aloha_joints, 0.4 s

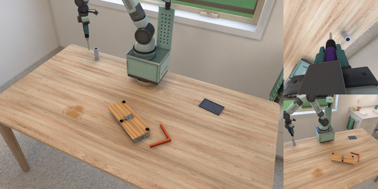R joints 79 21 -4 106 2 53 -44, 62 -472 320, 0 0 -100, -64 -77 0, 30. Camera 1369 608 1160, -68 -32 -66, -44 90 1
[1.372, 0.365, -0.074, 1.852, 0.029, 0.924, -0.766, 0.32]

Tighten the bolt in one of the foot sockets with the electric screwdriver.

[1.183, 0.306, -0.032, 1.900, 0.006, 0.934, -0.554, 0.00]
